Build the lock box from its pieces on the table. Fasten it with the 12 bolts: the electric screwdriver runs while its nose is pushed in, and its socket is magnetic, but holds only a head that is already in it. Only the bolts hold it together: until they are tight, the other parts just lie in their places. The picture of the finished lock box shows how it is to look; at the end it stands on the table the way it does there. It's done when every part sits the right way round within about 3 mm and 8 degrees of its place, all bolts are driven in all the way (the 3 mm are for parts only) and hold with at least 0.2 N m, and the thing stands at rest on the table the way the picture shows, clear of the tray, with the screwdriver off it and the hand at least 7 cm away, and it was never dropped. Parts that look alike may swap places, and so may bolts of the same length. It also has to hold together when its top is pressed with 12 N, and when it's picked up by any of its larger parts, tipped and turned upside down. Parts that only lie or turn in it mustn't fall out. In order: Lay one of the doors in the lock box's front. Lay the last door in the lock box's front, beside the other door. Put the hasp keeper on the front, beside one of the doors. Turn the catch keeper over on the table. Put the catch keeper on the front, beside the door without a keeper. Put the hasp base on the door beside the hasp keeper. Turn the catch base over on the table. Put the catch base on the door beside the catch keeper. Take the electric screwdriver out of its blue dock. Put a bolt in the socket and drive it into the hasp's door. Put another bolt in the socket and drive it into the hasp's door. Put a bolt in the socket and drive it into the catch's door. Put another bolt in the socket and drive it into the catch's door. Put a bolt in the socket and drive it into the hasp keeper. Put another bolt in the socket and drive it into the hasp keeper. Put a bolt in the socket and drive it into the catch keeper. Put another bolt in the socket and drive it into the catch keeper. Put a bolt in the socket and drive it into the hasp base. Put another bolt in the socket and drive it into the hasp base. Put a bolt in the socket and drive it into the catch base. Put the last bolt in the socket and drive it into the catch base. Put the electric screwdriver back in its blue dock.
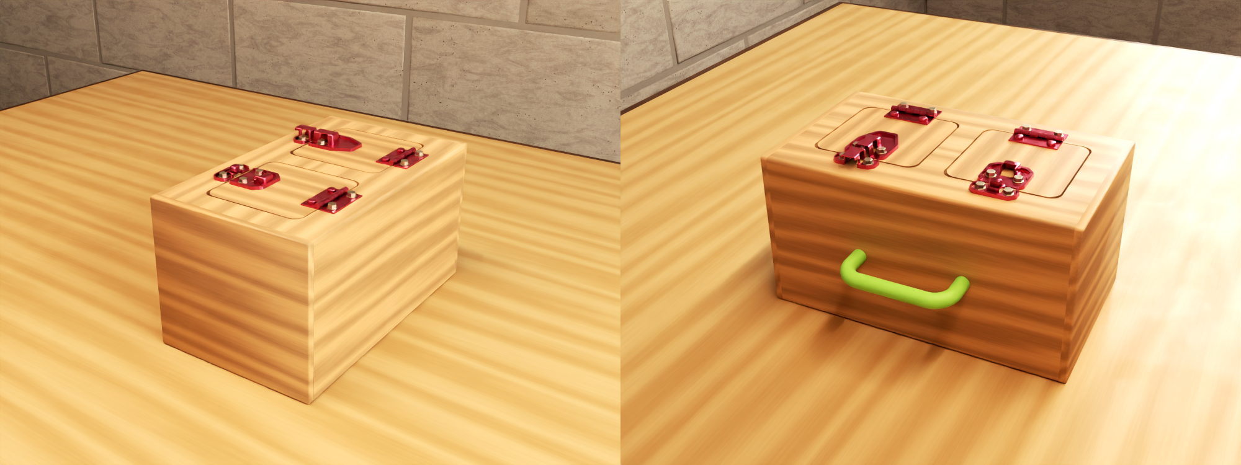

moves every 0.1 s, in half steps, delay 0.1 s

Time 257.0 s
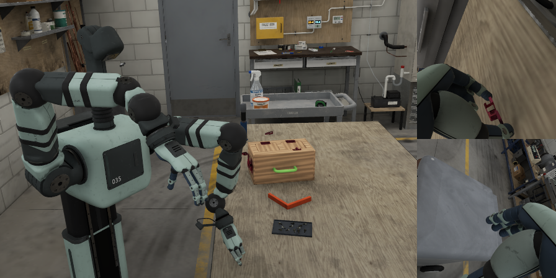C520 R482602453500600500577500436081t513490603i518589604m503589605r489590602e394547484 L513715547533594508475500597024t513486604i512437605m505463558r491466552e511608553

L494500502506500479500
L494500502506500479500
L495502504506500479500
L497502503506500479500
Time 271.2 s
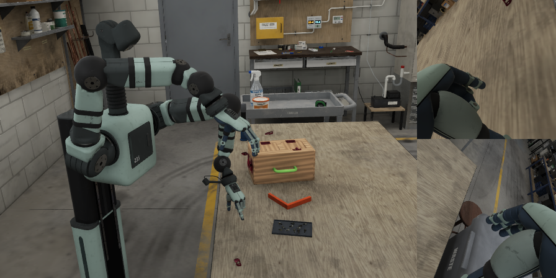C520 R514602513500600500593500463081t513490603i518589604m503589605r489590602e421546515 L515709612501600500446501584058t513509604i513413605m505463562r491466555e511601620

hold
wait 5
L499498496t500492502i500503501
L497498486500502500500t500490499i500506500
L498500469500504500500t500487493i500509495
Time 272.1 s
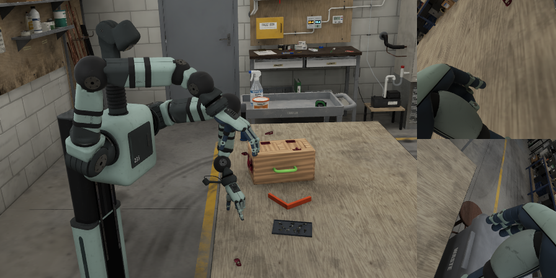C520 R514602513500600500593500463081t513490603i518589604m503589605r489590602e421546515 L515709611501600500447501585052t513505604i513416606m505463562r491466555e511600619

L501500447500508500500t500488488i500510490
L502500425499512503500t500490488i500509487
L502498404497514505500t499496494i499503494
L502500394495514510500t500497497i500503495
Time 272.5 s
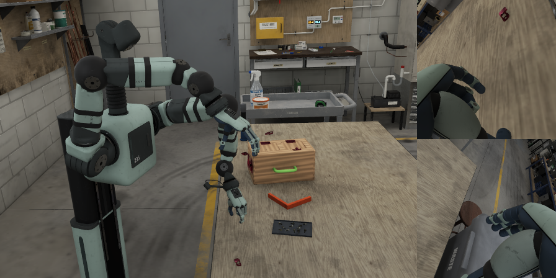C520 R514602513500600500593500463081t513490603i518589604m503589605r489590602e421546515 L515709595499600499454501589033t513491592i513429594m505463562r491466555e506598608

L502502392491514518500t500498500i500502500
L502502394489516523500t500497500i500504500m500500498r500500498e492506482
L503500396488516527500t500497499i500503500m500500497
L506500397489516529500r500500498
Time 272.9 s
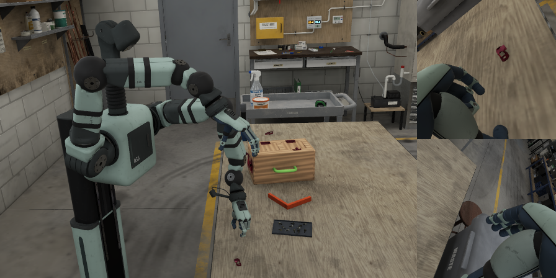C520 R514602513500600500593500463081t513490603i518589604m503589605r489590602e421546515 L516710572482598493464501593028t513489592i513432593m505463560r491466554e503599602

L504504399489516531500m500500497r500500498
L503506408491514528500t500503500i500498499m500500503r500500502
L502510425492510522500i500498499
L501510447494506515500
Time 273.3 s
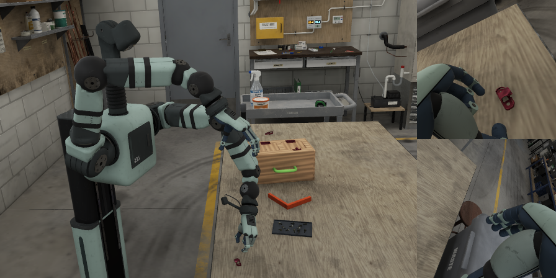C520 R514602513500600500593500463081t513490603i518589604m503589605r489590602e421546515 L516712552462592490474500597029t513490591i513432592m505463561r491466554e505610601

L501510470496504508500
L499508490
L497504499498500501500
hold
